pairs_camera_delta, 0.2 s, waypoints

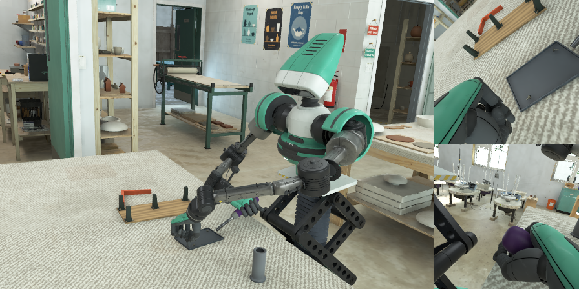R 158 276 1553, 56 80 22, 51 -13 -85, 0, tips 35 63 103, 20 35 71, 5 36 68, -9 33 63, -22 32 60. L -94 324 1315, -5 97 24, 61 22 -76, 0, tips 21 -44 81, 18 -48 124, 6 -43 74, -10 -40 66, -22 -39 60. Base. Camera 686, 5 -97 -25

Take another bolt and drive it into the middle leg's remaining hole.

R: position x=+0 y=-1 z=+0 rotation rx=-0.1 ry=-0.1 rz=+0.3 thumb thumb_x=-1 thumb_y=+2 thumb_z=-1 index index_x=+2 index_y=+10 index_z=-17 middle middle_x=+1 middle_y=+9 middle_z=-11 ring ring_x=-2 ring_y=+11 ring_z=-8 little little_x=-1 little_y=+10 little_z=-11 | L: position x=+0 y=+0 z=+0 thumb thumb_x=+0 thumb_y=+0 thumb_z=+0 index index_x=+0 index_y=+0 index_z=+0 middle middle_x=+0 middle_y=+0 middle_z=+0 ring ring_x=+0 ring_y=+0 ring_z=+0 | base forward=+0 left=+0 turn_left=+0.0
